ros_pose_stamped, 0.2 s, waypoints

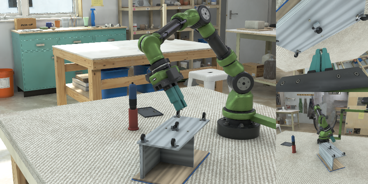R 399 161 212, -24 47 -85, -96 -26 13, 6. Camera 1087 1149 540, -46 -85 -23, -88 48 -2
pose: {position: {x: 0.3987, y: 0.1611, z: 0.2116}, orientation: {x: -0.753, y: 0.598, z: 0.249, w: 0.114}}
gripper: {position: 0.0061}

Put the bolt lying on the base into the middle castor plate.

pose: {position: {x: 0.4259, y: 0.1706, z: 0.1824}, orientation: {x: -0.748, y: 0.621, z: 0.190, w: 0.137}}
gripper: {position: 0.0003}
